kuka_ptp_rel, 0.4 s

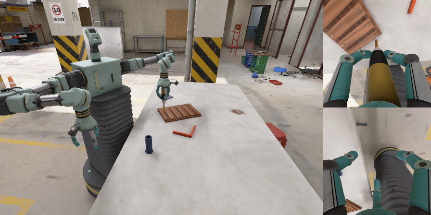R joints 102 66 -98 118 -120 110 20, 411 -339 169, -1 0 -100, -100 7 1, 96, tips 0 -56 147, 48 28 147, -49 28 147. L joints 107 56 -98 123 -113 106 -5, 412 253 196, 3 -4 -100, 80 -60 4, 30, tips 0 25 146, 19 -11 146, -19 -12 146. Torso joints 304. Base. Camera 1095 -630 702, -55 69 -47, 78 62 0

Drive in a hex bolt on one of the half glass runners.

R: PTP_REL {A1 0.01, A2 0.01, A3 0.01, A4 0.05, A5 0.00, A6 0.01, A7 0.03}
R: GRIP(96.0)
L: PTP_REL {A1 -0.78, A2 0.06, A3 -0.12, A4 0.19, A5 -0.62, A6 -0.74, A7 0.45}
L: GRIP(15.3)
